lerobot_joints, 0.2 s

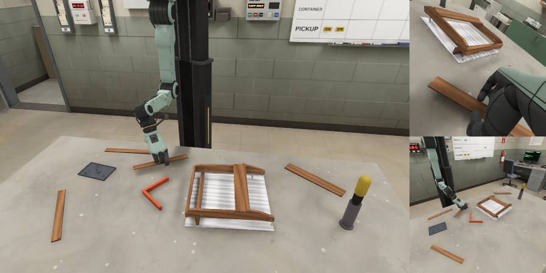R joints -27 -4 104 26 -75 -33, 399 285 22, -15 4 -99, 47 88 -4, 12, tips 23 34 129, 23 76 131, 8 54 76, -14 52 67. Torso joints 682. Base. Camera 1011 1070 768, -64 -55 -53, -65 76 -1
{"j1.pos": -27.3, "j2.pos": -4.3, "j3.pos": 104.2, "j4.pos": 25.8, "j5.pos": -74.7, "j6.pos": -33.0, "grip.pos": 11, "thumb_x.pos": 22.5, "thumb_y.pos": 34.0, "thumb_z.pos": 129.2, "index_x.pos": 23.4, "index_y.pos": 76.4, "index_z.pos": 130.9, "middle_x.pos": 8.2, "middle_y.pos": 54.3, "middle_z.pos": 75.7, "ring_x.pos": -13.8, "ring_y.pos": 51.6, "ring_z.pos": 67.3, "t1.pos": 682.0, "forward.pos": 0.0, "left.pos": 0.0, "turn_left.pos": 0.0}

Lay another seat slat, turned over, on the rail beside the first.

{"j1.pos": -28.6, "j2.pos": -3.0, "j3.pos": 104.4, "j4.pos": 26.0, "j5.pos": -76.4, "j6.pos": -33.1, "grip.pos": 0, "thumb_x.pos": 22.2, "thumb_y.pos": 39.6, "thumb_z.pos": 126.8, "index_x.pos": 24.4, "index_y.pos": 70.4, "index_z.pos": 128.6, "middle_x.pos": 8.2, "middle_y.pos": 53.9, "middle_z.pos": 76.1, "ring_x.pos": -13.8, "ring_y.pos": 51.3, "ring_z.pos": 67.7, "t1.pos": 682.0, "forward.pos": 0.0, "left.pos": 0.0, "turn_left.pos": 0.0}
